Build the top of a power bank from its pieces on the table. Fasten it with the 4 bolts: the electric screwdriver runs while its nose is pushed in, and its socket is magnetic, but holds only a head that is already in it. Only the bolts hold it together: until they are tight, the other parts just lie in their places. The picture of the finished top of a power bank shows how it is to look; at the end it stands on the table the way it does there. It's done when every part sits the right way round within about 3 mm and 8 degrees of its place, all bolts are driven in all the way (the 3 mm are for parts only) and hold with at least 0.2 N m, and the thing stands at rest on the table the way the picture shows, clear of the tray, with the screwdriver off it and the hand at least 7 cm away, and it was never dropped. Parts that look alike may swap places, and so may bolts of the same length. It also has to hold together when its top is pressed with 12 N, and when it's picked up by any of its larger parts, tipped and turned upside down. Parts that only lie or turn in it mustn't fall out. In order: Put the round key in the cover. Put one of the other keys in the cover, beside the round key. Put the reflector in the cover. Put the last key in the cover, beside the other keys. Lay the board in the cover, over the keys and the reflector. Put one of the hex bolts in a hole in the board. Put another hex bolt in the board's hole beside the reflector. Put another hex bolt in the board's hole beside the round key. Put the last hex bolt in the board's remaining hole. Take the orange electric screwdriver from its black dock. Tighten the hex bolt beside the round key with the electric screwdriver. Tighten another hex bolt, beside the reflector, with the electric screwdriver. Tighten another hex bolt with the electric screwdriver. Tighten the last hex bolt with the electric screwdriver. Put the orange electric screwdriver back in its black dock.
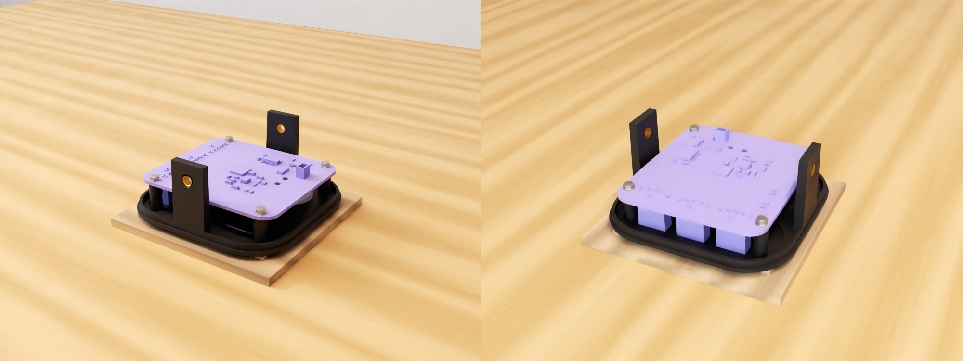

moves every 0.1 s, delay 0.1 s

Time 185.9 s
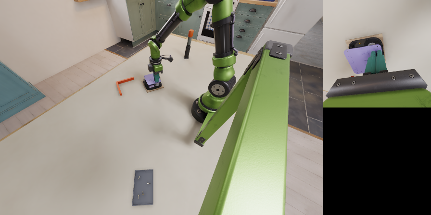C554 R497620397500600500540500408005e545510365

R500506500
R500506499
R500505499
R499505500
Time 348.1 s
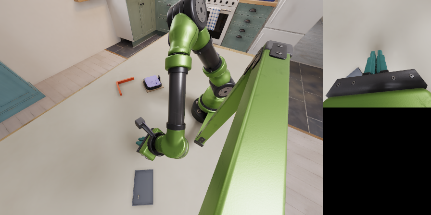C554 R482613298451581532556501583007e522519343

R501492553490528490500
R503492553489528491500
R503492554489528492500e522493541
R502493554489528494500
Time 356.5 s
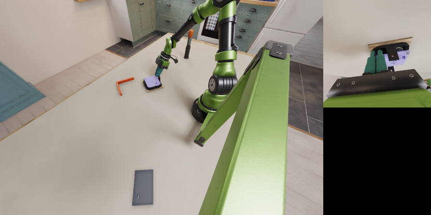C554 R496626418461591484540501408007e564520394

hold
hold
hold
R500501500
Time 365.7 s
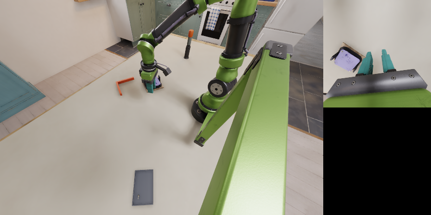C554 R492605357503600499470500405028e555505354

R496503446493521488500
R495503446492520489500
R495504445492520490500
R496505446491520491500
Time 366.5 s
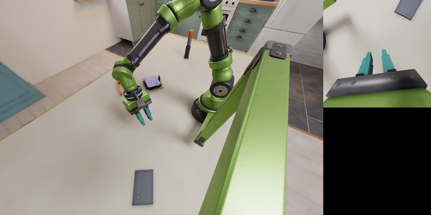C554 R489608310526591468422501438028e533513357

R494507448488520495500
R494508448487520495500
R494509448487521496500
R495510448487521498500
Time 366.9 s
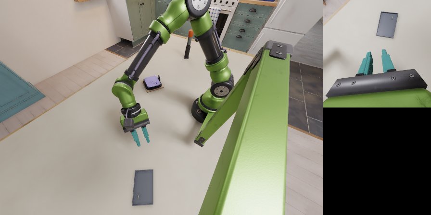C554 R488611288522581446407501463028e525518356

R496510448487520499500
R495511450488519500500
R494512452490517500500
R494512457492512501500
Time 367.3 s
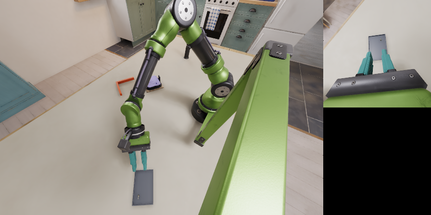C554 R486616263505568427400501494028e514528354

R495511464495508501500
R496510472497505501500
R497509479
R497508487
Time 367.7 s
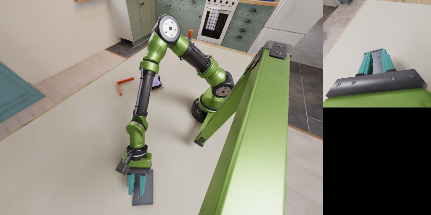C554 R485621248497563422400501504028e506537349

R498507493500501501500
hold
R499501500
hold
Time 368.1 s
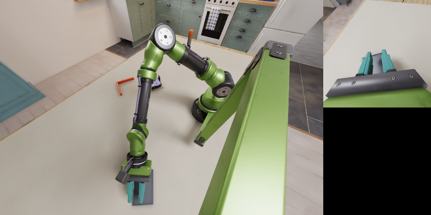C554 R484623245496563422400500505028e505539348

hold
R500500500
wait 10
R500500500500500500484
R500503500
R501506500
R501508500
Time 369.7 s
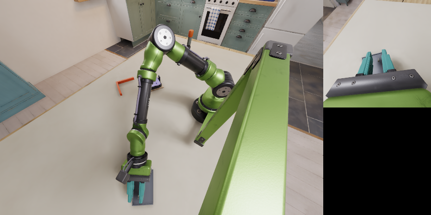C554 R484624245496563422400500505021e505539348

R500508500
R500508500
R500508500
R500507500
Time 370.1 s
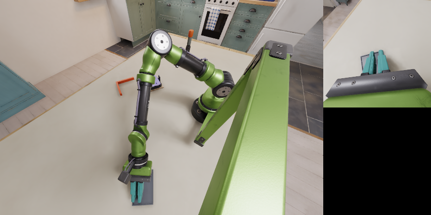C554 R484627245496563422400500505012e503543348

R500507500
R500505500
R500504500
R500503501
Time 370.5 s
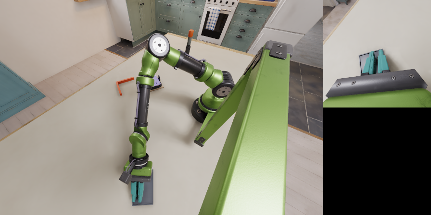C554 R484630245496563422400500505012e501546349

R500502501
hold
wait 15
R500501499
hold
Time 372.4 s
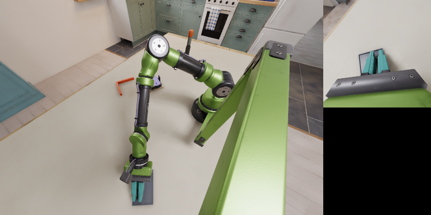C554 R484631245496563422400500505012e501546349

hold
R501500500
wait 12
R499500500
hold
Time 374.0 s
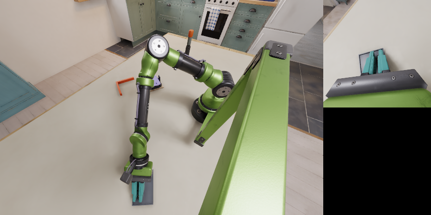C554 R485631245496563422400500505012e501547349

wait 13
R500500500500500500497
hold
hold
hold
hold
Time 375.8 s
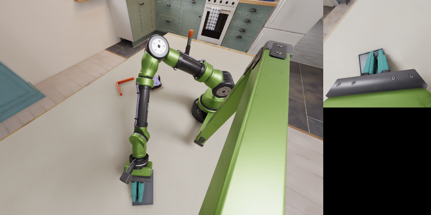C554 R484631245496563422400500505007e501546349

R500500500500500500497
hold
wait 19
R500499500
R500494500
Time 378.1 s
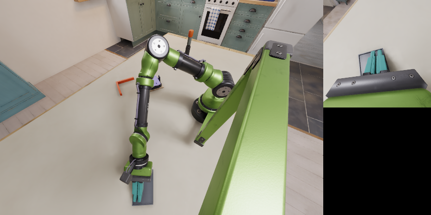C554 R484631245496563422400500505006e501546349

R501487503
R501482513501501500500
R499479526503503500500
R499481539506506499500
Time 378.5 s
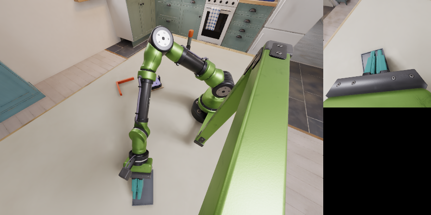C554 R485625249495564423400500506006e504541350

R500484548510508498500
R500488552513511498500e545452496
R499491553515513497500
R499493553516513496500
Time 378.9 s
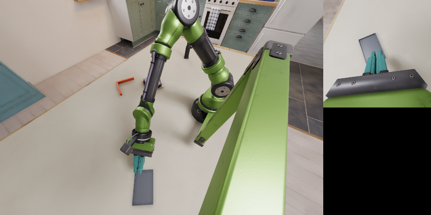C554 R484618269487575435402500520006e519523353

R499493553516513495500
R499494554516514494500
R499495554516514494500
R499496555515514493500
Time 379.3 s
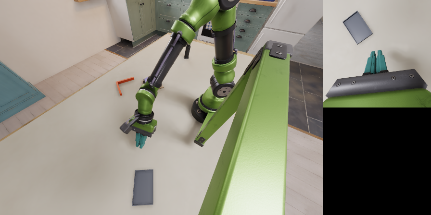C554 R483616292482589457408500539006e539509344

R498497555515514492500
R498499555515514492500
R499500556515514491500
R500500556514514490500
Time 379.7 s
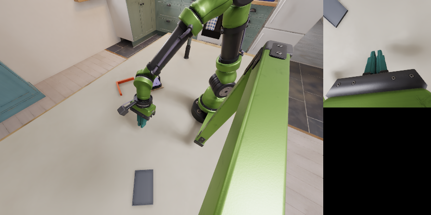C554 R483615315486597480418500557006e546507341

R499500555513513489500
R499501555513513489500
R499501556512514488500
R499502556511514488500
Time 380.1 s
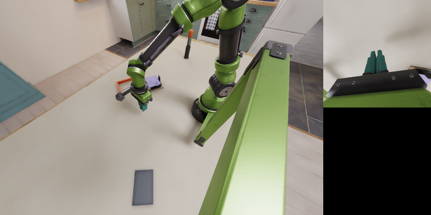C554 R482615339499600500431499572006e544507342

R499503555511513487500
R499503555510513487500
R498504555510513487500e470517512
R498506553508512488500
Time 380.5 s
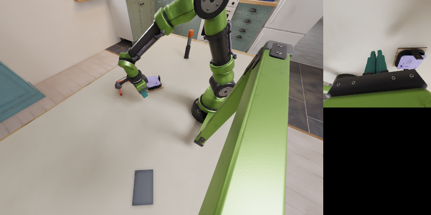C554 R482616363520597513446500584006e533512344

R499508550506511489500
R499509544505508492500
R499511536503504495500
R500512526501502497500
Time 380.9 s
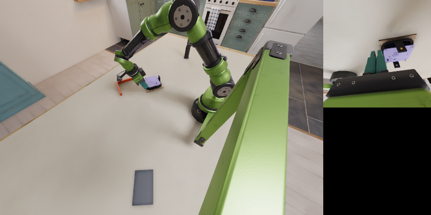C554 R481619383536592517459499591006e521521350

R500512517501501499500
R500510508
R500507503
R500505501
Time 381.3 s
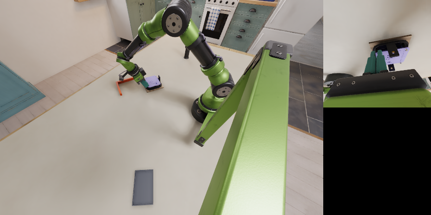C554 R481624389538591518460499592006e517525353

R500503500
hold
hold
R500500500
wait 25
R500501500
hold
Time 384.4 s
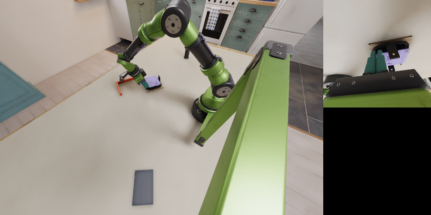C554 R481625389537591518460499592006e516526353

R500502500
R500502500
R500502499
R500502500
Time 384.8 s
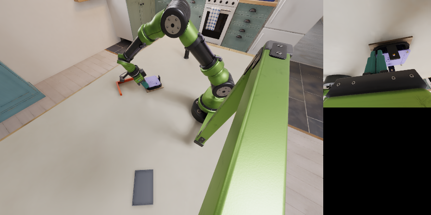C554 R481626389537591518460499592006e516526354

hold
hold
hold
hold
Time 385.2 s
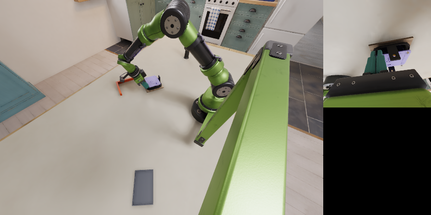C554 R481626389538591518460499592006e516526354

hold
hold
hold
hold
